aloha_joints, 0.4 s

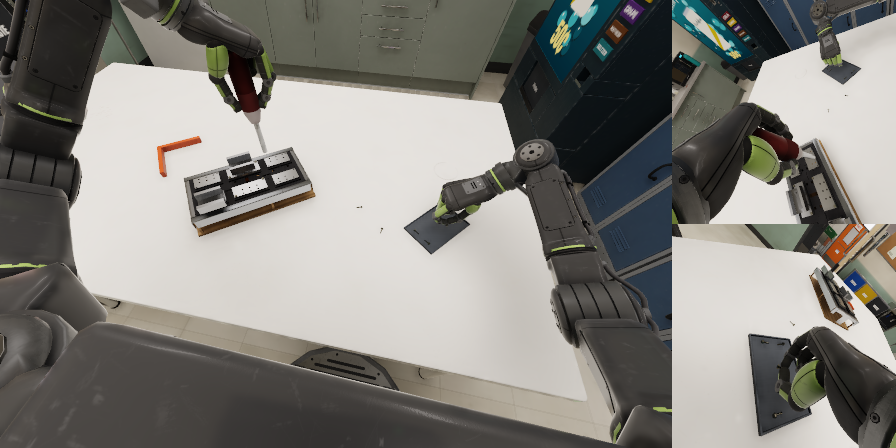R joints 47 24 -27 63 81 -102 -85, 505 -177 28, -6 11 -99, -27 96 12, 0, tips 18 41 105, 19 53 107, 7 46 63, -10 43 56, -22 42 51. L joints 73 52 -35 100 90 -96 -7, 476 245 315, 0 0 -100, -64 77 0, 26, tips 15 -22 124, 23 -63 125, 6 -64 125, -10 -43 56, -22 -42 51. Torso joints 361. Base. Head 12 56. Camera 93 16 558, 55 12 -83, 21 -98 0
[1.275, 0.901, -0.605, 1.747, 1.574, -1.676, -0.124, 0.28, 0.015, -0.022, 0.124, 0.023, -0.063, 0.125, 0.006, -0.064, 0.125, -0.010, -0.043, 0.056, -0.022, -0.042, 0.051, 0.826, 0.412, -0.473, 1.092, 1.413, -1.786, -1.484, 0.00, 0.018, 0.041, 0.105, 0.019, 0.053, 0.107, 0.007, 0.046, 0.063, -0.010, 0.043, 0.056, -0.022, 0.042, 0.051, 0.361, 0.000, 0.000, 0.000, 0.207, 0.971]

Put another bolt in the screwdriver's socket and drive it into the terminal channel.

[1.318, 0.817, -0.620, 1.775, 1.557, -1.666, -0.008, 0.12, 0.015, -0.036, 0.121, 0.022, -0.054, 0.122, 0.007, -0.057, 0.122, -0.010, -0.043, 0.056, -0.021, -0.042, 0.051, 0.805, 0.381, -0.375, 1.042, 1.525, -1.785, -1.307, 0.00, 0.019, 0.044, 0.104, 0.020, 0.049, 0.105, 0.007, 0.046, 0.063, -0.011, 0.042, 0.056, -0.022, 0.042, 0.051, 0.361, 0.000, 0.000, 0.000, 0.207, 0.971]
